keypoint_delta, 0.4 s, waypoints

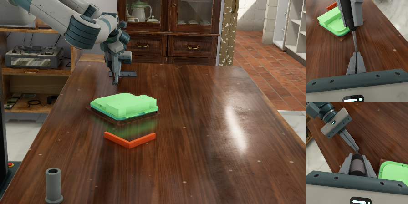R -164 519 1933, 2 87 49, 66 35 -66, 35. L -157 610 1999, -5 68 -73, -100 0 7, 2. Base. Camera 654, 1 33 94, 100 -4 0

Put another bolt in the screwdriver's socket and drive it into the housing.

R500499500506504493493497506 L500499500505498498496498499 B500500500
